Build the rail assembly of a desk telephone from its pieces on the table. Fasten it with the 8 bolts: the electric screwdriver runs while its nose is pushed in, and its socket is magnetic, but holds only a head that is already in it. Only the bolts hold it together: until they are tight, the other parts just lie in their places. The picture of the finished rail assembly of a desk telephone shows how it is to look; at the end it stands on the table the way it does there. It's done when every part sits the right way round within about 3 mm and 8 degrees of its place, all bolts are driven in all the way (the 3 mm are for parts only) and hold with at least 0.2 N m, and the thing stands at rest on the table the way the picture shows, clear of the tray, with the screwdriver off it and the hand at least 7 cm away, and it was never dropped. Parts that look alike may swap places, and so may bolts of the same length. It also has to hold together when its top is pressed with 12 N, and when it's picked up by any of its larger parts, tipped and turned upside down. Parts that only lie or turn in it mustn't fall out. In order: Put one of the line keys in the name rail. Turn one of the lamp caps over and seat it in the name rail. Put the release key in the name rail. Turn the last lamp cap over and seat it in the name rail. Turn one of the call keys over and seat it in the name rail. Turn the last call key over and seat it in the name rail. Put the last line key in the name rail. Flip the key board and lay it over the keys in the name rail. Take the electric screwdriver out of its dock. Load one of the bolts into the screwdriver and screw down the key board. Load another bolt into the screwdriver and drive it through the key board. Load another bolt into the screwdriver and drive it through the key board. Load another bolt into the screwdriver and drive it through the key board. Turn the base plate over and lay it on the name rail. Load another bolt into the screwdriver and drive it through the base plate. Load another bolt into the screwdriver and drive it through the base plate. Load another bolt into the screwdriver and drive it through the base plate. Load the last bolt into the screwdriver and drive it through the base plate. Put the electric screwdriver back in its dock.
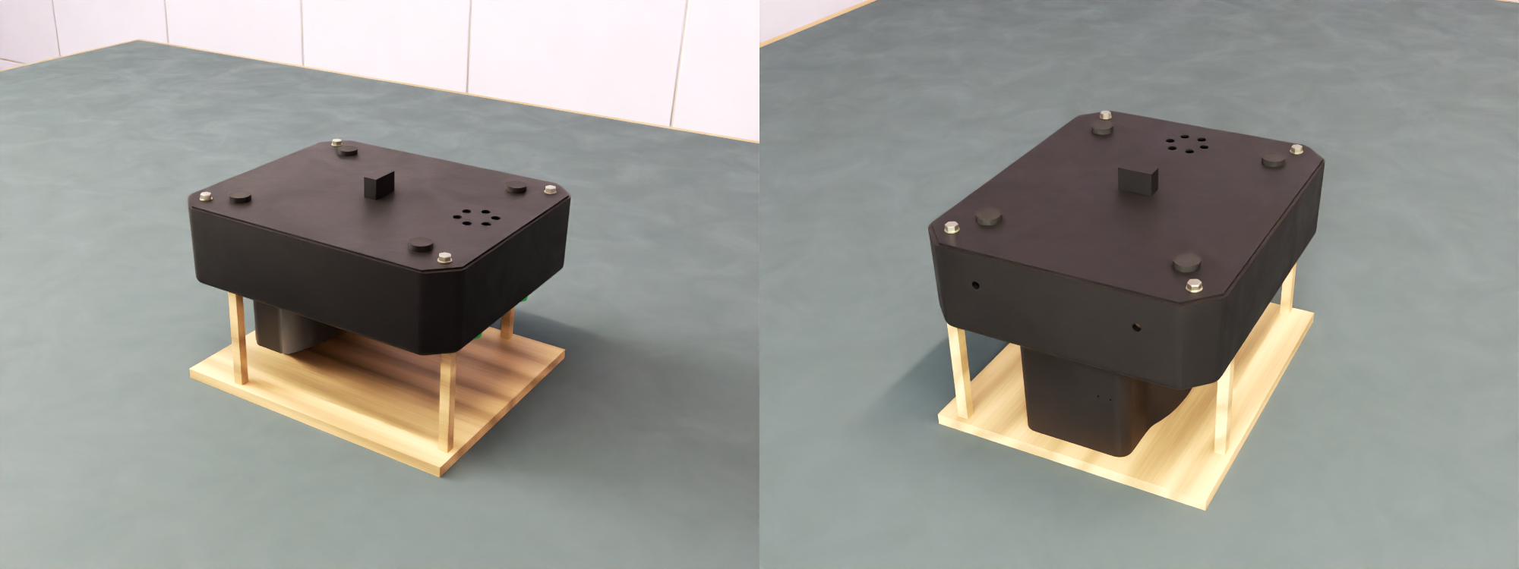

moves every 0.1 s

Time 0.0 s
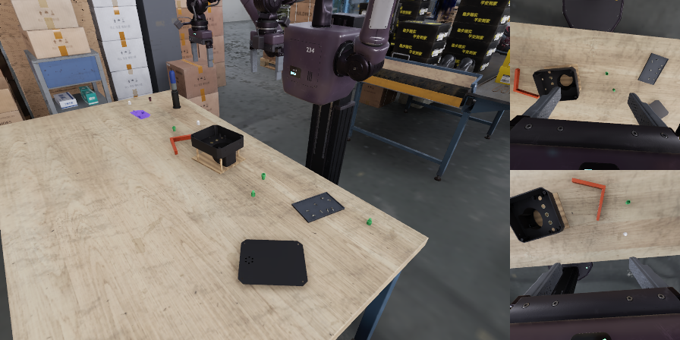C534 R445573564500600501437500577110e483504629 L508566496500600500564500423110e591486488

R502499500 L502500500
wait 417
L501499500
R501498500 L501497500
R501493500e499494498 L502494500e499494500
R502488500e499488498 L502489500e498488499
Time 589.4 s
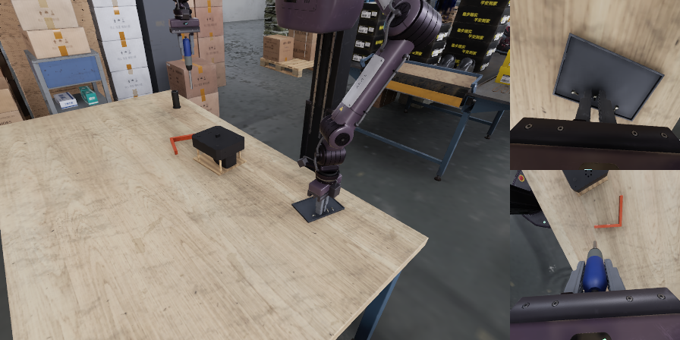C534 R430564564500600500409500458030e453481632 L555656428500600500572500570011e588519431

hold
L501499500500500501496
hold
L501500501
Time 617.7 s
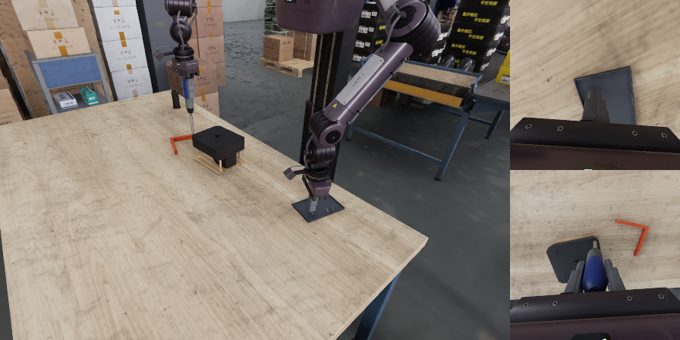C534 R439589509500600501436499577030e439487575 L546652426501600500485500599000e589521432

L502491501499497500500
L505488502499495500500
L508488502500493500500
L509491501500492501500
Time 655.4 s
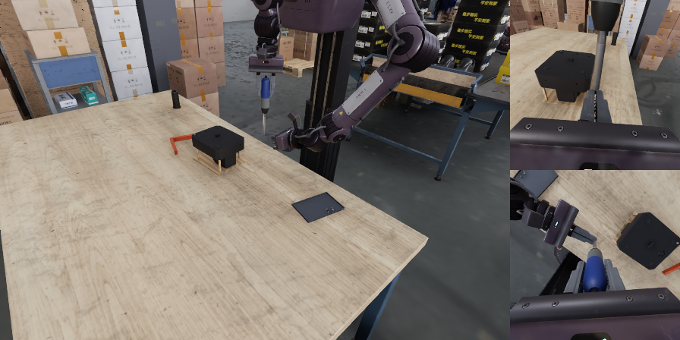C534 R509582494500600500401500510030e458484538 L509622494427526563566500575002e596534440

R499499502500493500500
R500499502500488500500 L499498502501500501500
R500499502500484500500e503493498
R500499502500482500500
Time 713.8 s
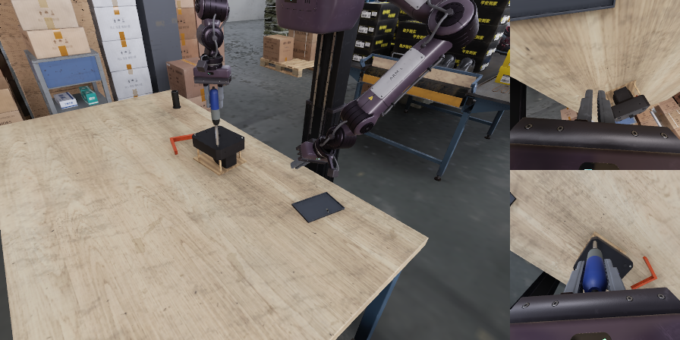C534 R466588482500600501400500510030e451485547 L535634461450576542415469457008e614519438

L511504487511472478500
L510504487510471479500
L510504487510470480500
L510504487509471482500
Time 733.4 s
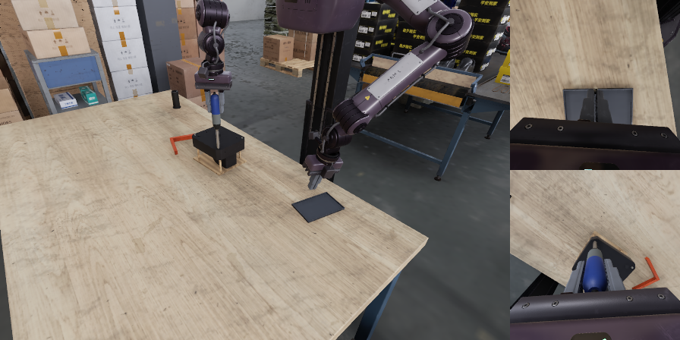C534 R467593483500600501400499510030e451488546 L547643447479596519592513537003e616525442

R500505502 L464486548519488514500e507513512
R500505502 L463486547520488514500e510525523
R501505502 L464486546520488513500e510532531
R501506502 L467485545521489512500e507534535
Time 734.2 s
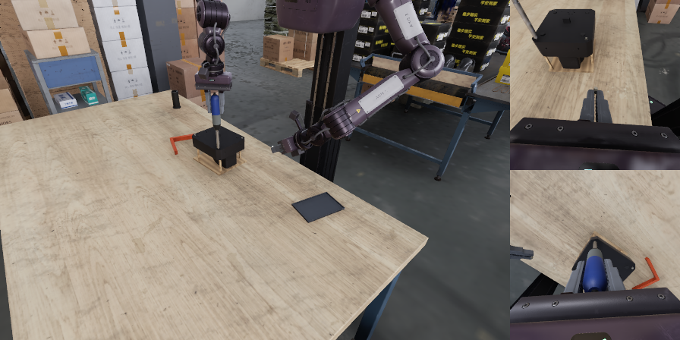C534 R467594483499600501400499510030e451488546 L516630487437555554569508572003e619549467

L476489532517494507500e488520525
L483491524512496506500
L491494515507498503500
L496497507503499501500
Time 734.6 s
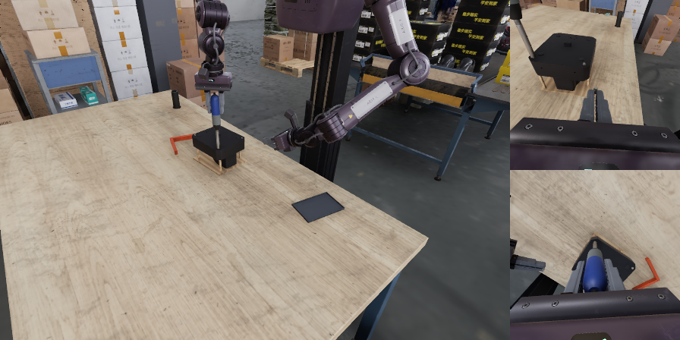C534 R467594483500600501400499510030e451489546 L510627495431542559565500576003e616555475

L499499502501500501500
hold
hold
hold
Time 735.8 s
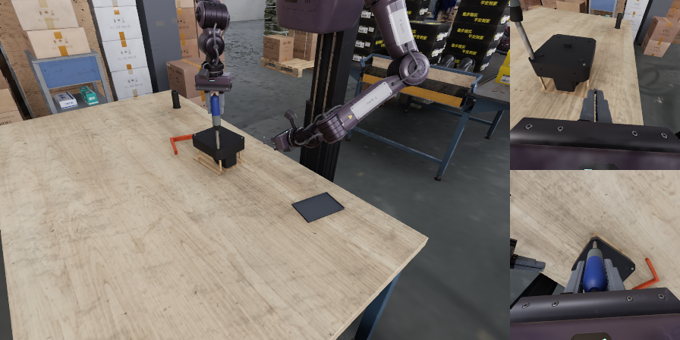C534 R467594483500600501400499509030e451489546 L510627495430541559565500576003e616555475

hold
hold
hold
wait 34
R500501502
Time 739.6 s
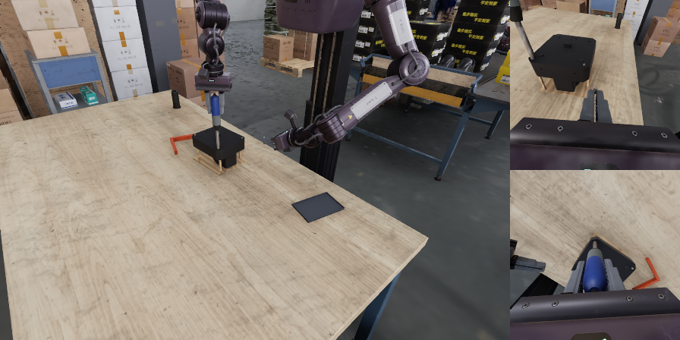C534 R467594483500600501400499510030e451489546 L510627495430541559565500576003e616555475

R501498502499500500500
R501498505497500500500
R501499509494500501500
R502500512491500501500 L500499502
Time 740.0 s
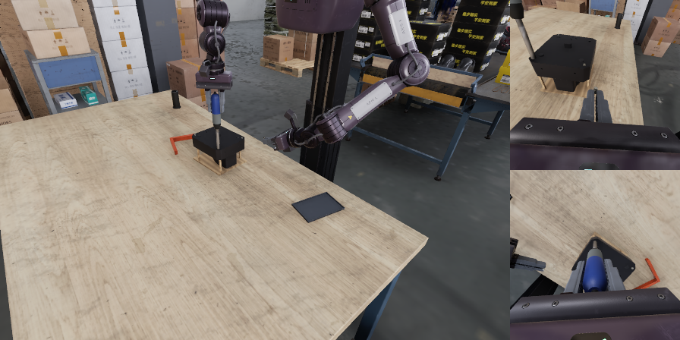C534 R467593485499600497400499509030e449488550 L510627495430541559565500576003e616555475

R502500514489500502500
R502501515489500502500
R502501515489500502500
R503502515489500502500
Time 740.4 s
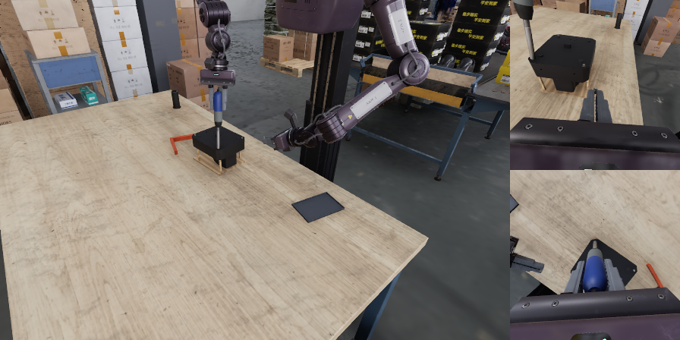C534 R468594491496598479400498510030e442488563 L510627496430541559565500576003e616555475

R504502514489500502500
R503501513491500502500
R503500511493500501500
R502498508
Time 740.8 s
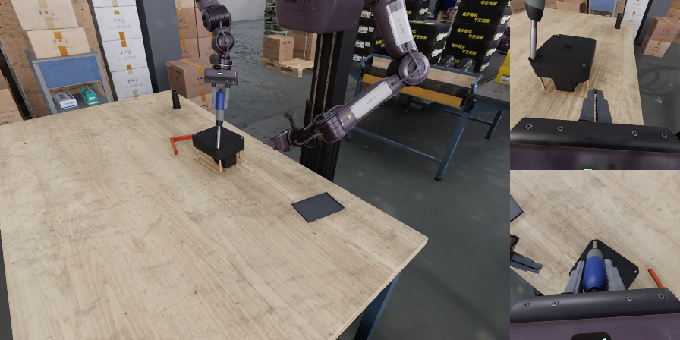C534 R469595496493593465401496510030e439491575 L510627495431541559565500576003e616555475

R502496504
R502491501503500500500e502491492
R501485495506500499500 Le497502501
R497478489511500498500
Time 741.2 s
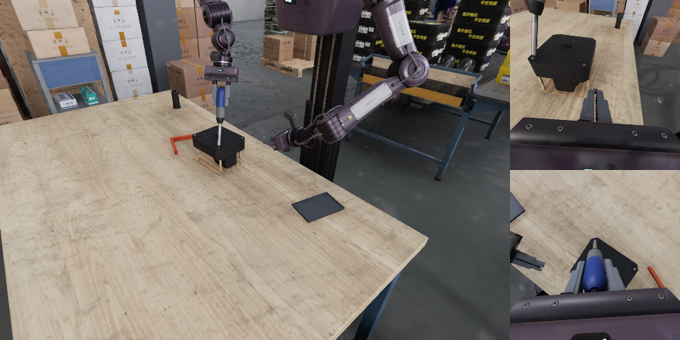C534 R469592496494595469401497510030e440487573 L510627496431541559565500576003e616556476

R500475486513497498500
R519480495511486501500
R537482502508474504500
R548487505507467504500
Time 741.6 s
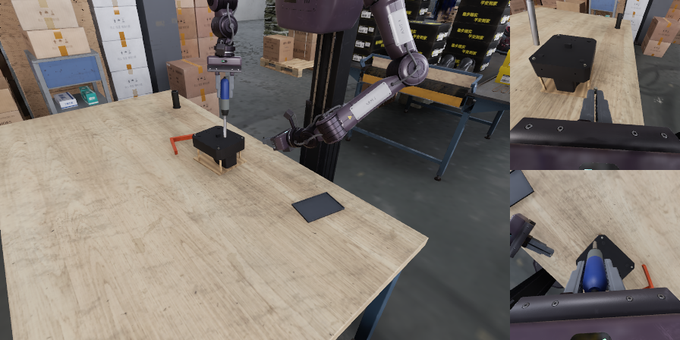C534 R476583492497599485401495488030e445480560 L510627495431541559565500576003e616555476

R552491505507463503500
R553492504507462503500e524488463
R550493503507464502500
R543496503506470501500
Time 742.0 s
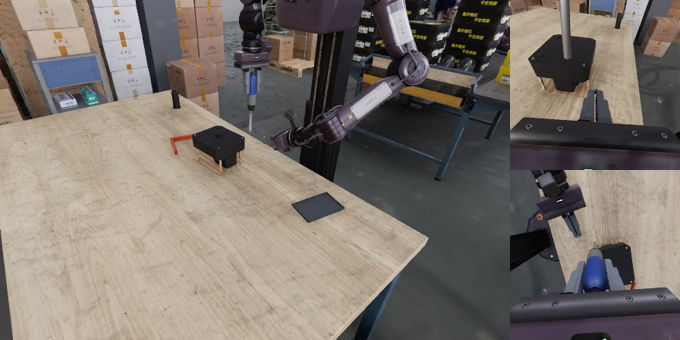C534 R500579494499600495423496436030e455475544 L510627495430541559565500576003e616555476

R534500504505476500500
R520505503503485499500
R509507502501494499500
R503506502500498500500
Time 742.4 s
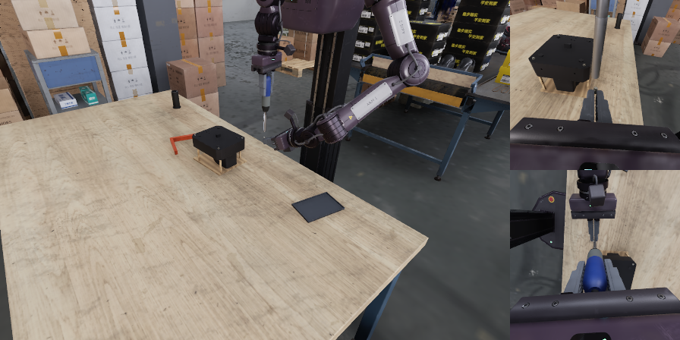C534 R510581494500600500442500419030e461476537 L510627495430541559565500576003e616555476

R501504502
hold
hold
hold
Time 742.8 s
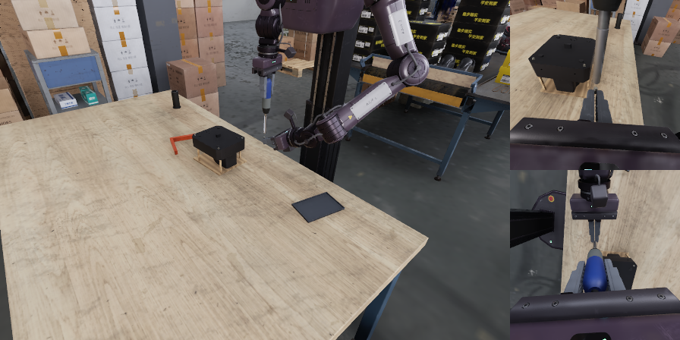C534 R510583494499600500442500419030e461476536 L510627495430541559565500576003e616555476

hold
hold
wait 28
L500498501
L501495500500501500500
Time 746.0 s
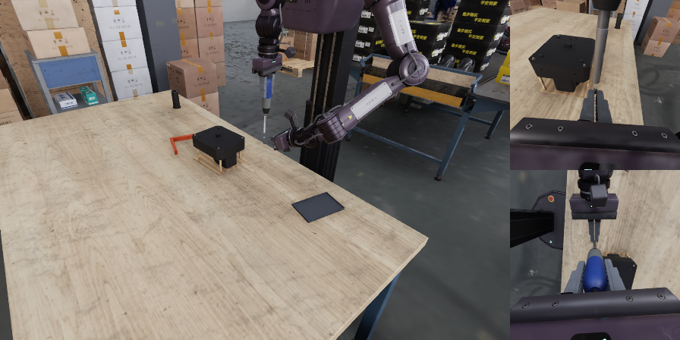C534 R510583494499600500442500419030e461476536 L510627495430541559565500576003e616555476

L502493499e500500502
L501492499
L501492501e501501505
L500493501
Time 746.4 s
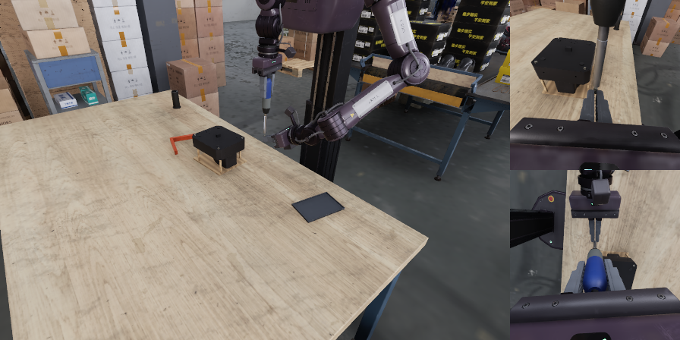C534 R510583494499600500442500419030e461476536 L510624494431541560565500576003e617555477

L500494501e499502504
L501496501
L501497501
hold
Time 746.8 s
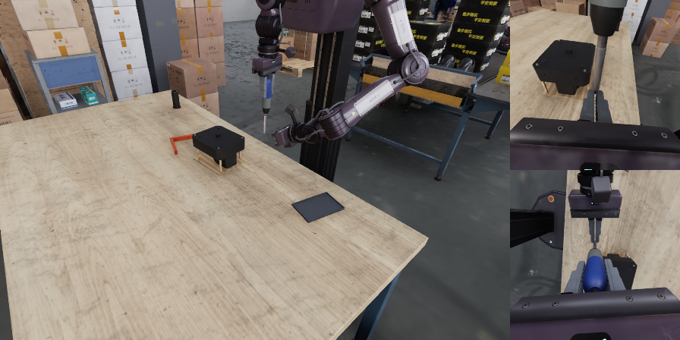C534 R510583494499600500442499419030e461476536 L510622494431541560565500576003e617555479

L501498500
L501498500501500501500
L501498501503500504500
L499498502506500508500
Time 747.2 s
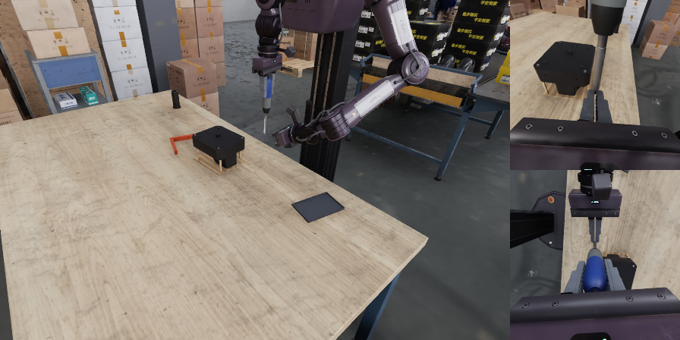C534 R510582494500600499442499419030e461476536 L511622494430538560565500576003e617555478

L499498502508500509500
L498498502508500509500
R500499502500497500500 L498498502506500507500
R500498502500491500500e503495499 L499498503
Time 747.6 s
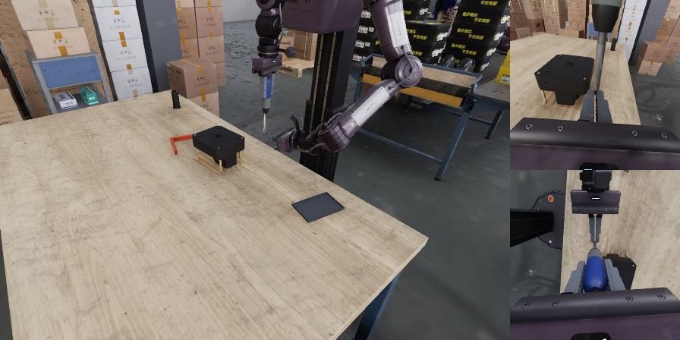C534 R510583494499600500443499418030e461476536 L510622494426522564565500576003e612557477

R501498502500486500500
R502499502500483499500
R501499502500482499500
R501499501500482499500
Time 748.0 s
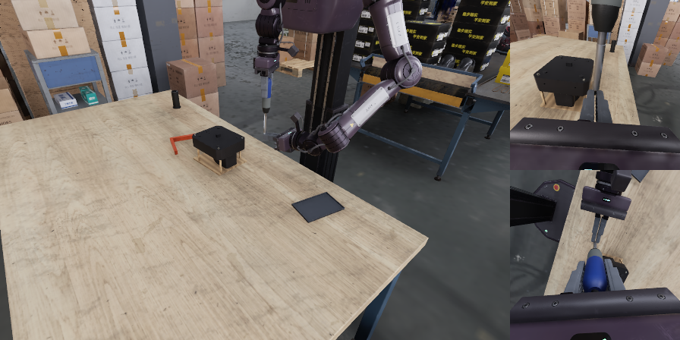C534 R510582495499600500465500406030e463474536 L510622495426521564566500576003e612557477

R500499501500482500500
R501499502500482500500e504492499
R501499502500482499500
R501498502500483499500
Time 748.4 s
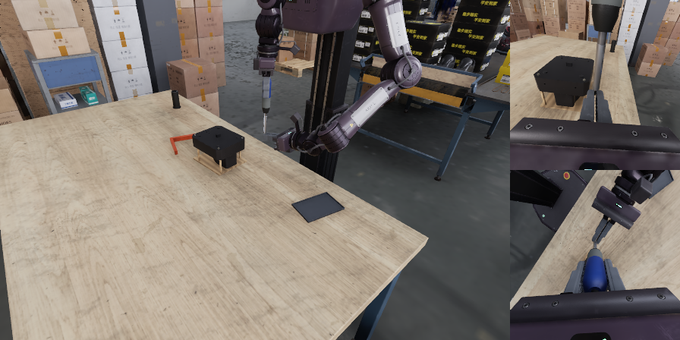C534 R510582494499600500493500400030e464471535 L510622495426521564566500576003e612558477

R501498502500483499500
R500499502500482500500
R500499502500482500500
R500499502500482500500e505493498
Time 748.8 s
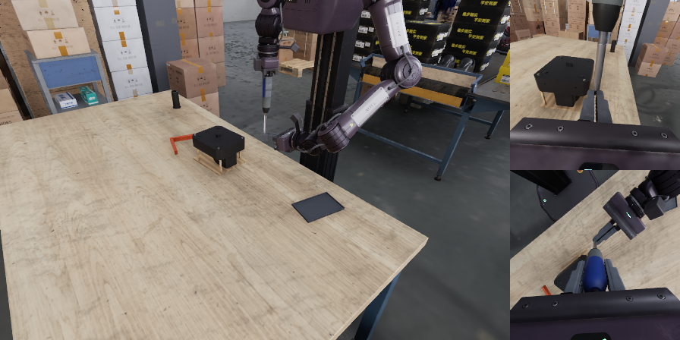C534 R510582495500600500520500402030e465469535 L510622495426521564565500576003e612558477

R501499502500484500500
R501499502500486500500
hold
R500498501500502500500
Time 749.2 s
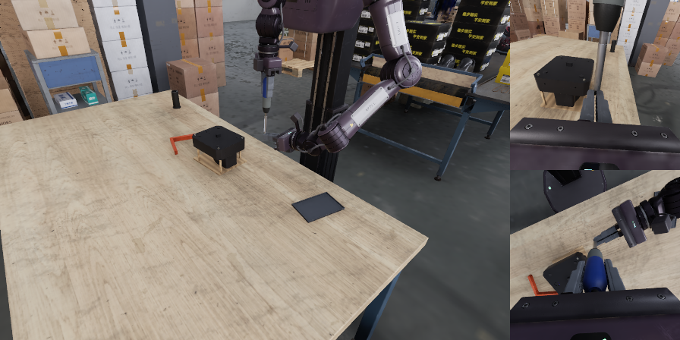C534 R510582495500600500539500408030e467467535 L510622495426521564565500576003e611557477

R500499501500505500500
L501499501
hold
hold
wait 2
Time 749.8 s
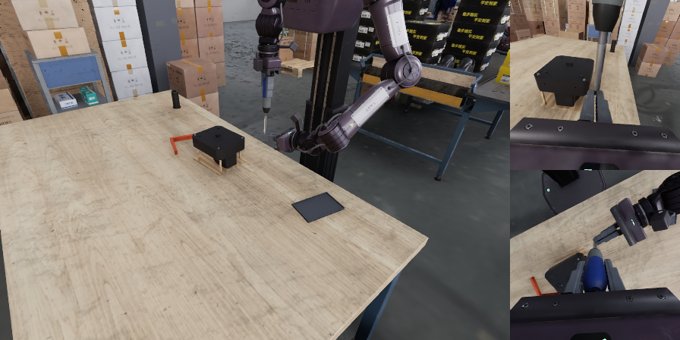C534 R510582495500600500535500406030e467467535 L510622495426522564565500576003e612557477

hold
hold
hold
R500499502
hold
hold
hold
hold
L500499502500500500507
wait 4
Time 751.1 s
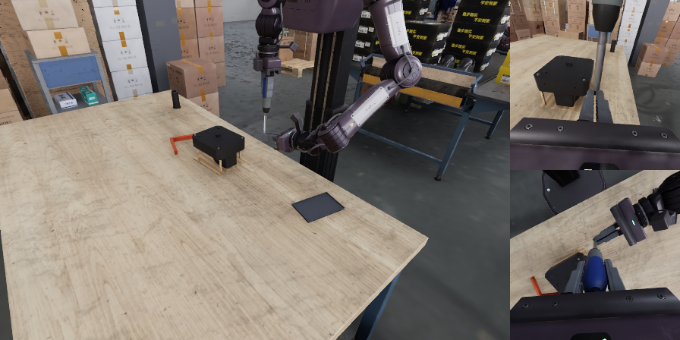C534 R510582495500600500535500406030e467467535 L510622495426522564566500576009e612557477

hold
hold
L502500500
L503501499
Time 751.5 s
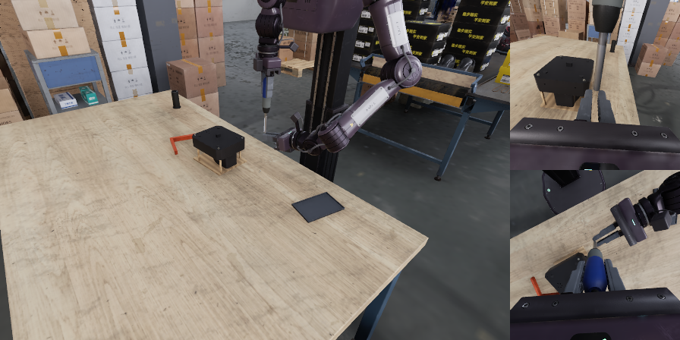C534 R510582495500600500535500406030e467467535 L510622495426521564565500576009e612557477

R499497502 L506502497
R498496502 L508503495
R494496506500498500500 L507503495
R488496512500496500500 L505503496
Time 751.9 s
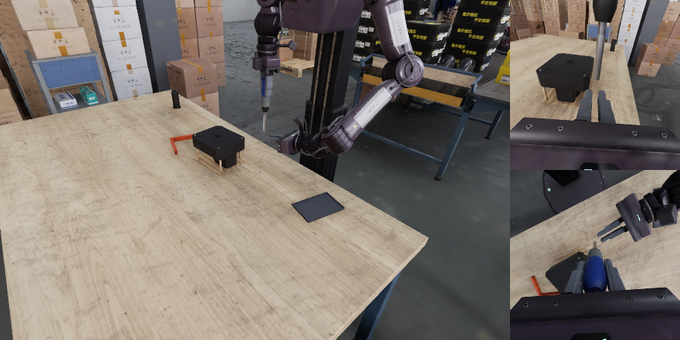C534 R509581495500600500536500407030e466466536 L513623492426521564565500576009e612556476

R478497520499492500500 L503502499
R468498527500489500500e482488527
R462498531500487499500
R460499532500486500500e482488534
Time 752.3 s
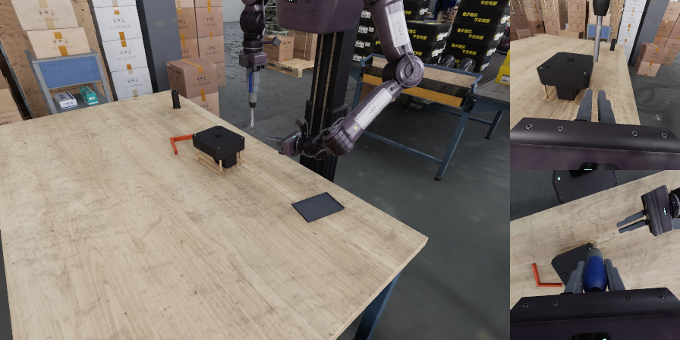C534 R496581506501600500550500414030e458462548 L514624492426521564566500576009e612557475

R460500532500486500500
R462500532501486500500e477503540
R461501532501486500500e471516549
R457502534500485500500e473521557
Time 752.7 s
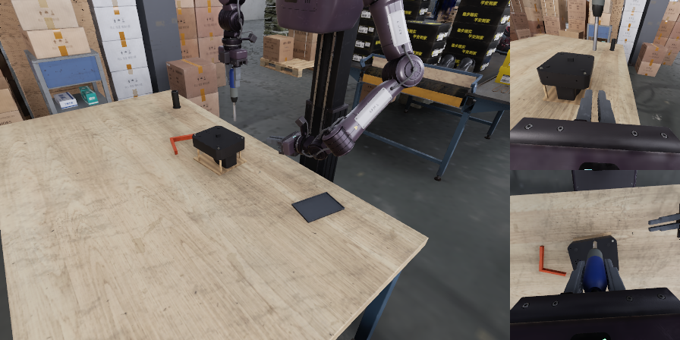C534 R478581519501600500568500427030e447463566 L514624491426521564565500576009e612556475

R460503533500486500500e480522554
R469505528500489501500e487522544
R479508519500492501500e492521530
R487509510500495500500e494520517
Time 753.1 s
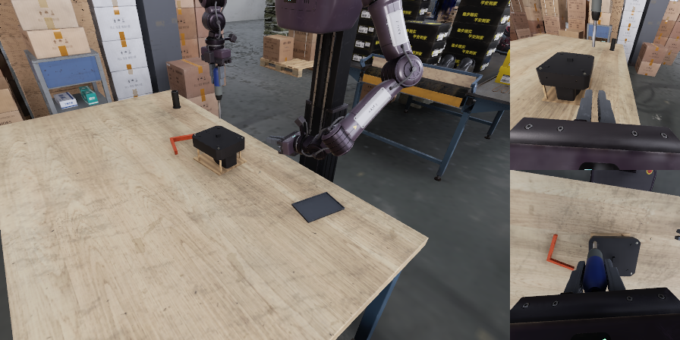C534 R463584531501600500580500440030e441472587 L513624492426522564566500576009e612557475

R493508503500497500500e496516509
R498506501
R501502500e499507501
hold
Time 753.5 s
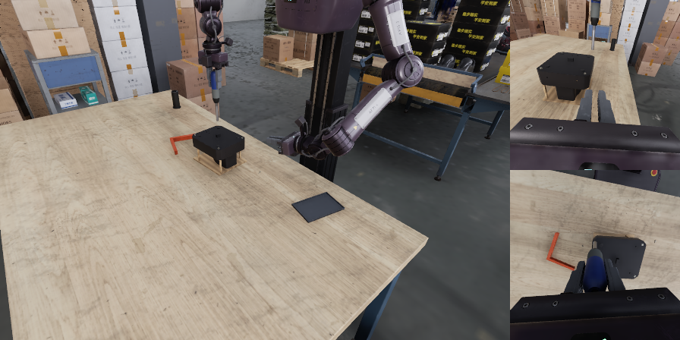C534 R461587532501600501581500442030e439477589 L514624492426522564565500576009e612557475

hold
hold
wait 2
L501499500
hold
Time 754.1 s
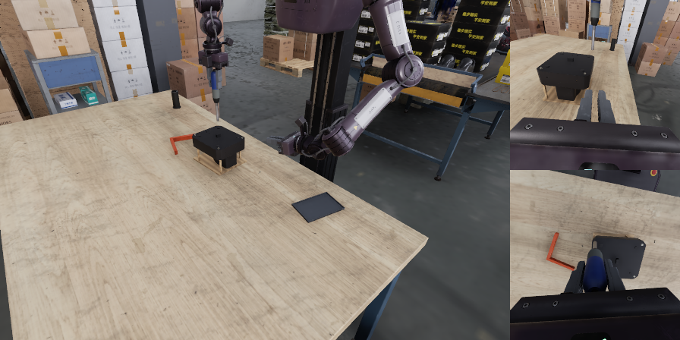C534 R461587532501600500581500442030e439478589 L514624492426522564565500576009e612557475

hold
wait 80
L500500501498500500505
L500501500495501500500
L499503499491502500500
